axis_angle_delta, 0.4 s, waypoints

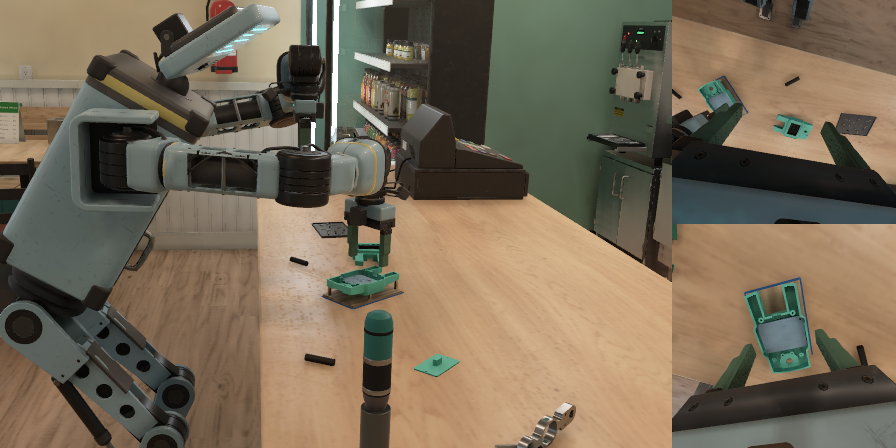R 549 -99 90, 0 1 -100, 59 -80 -1, 84. L 420 102 288, 0 0 -100, 0 100 0, 110. Base. Camera 304 -1658 578, 11 96 -26, 99 -11 2

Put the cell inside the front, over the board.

right position: 0.0 -0.1 0.0; rotation: -0.69 0.47 0.55 0.1
left position: 0.0 -0.1 0.0; rotation: 1.00 0.04 0.02 0.1
base: 0.2 -2.4 0.0
